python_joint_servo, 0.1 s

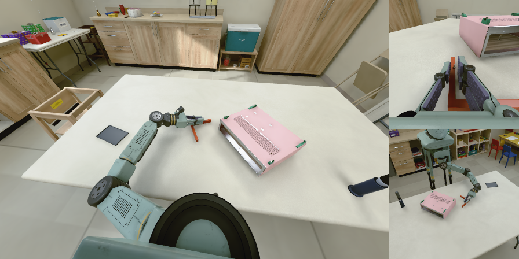R joints -79 62 87 92 48 57 76, 776 53 40, 39 -88 -26, -91 -41 0, 14. Torso joints 606. Base. Camera 233 11 572, 65 9 -75, 13 -99 0
arm.servo_j([-1.386, 1.090, 1.522, 1.605, 0.835, 1.001, 1.325])
arm.gripper.move(0.014)
torso.move(0.606)
base.move(0.000, 0.000, 0.000)

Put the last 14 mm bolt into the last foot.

arm.servo_j([-1.380, 1.087, 1.524, 1.603, 0.838, 0.996, 1.326])
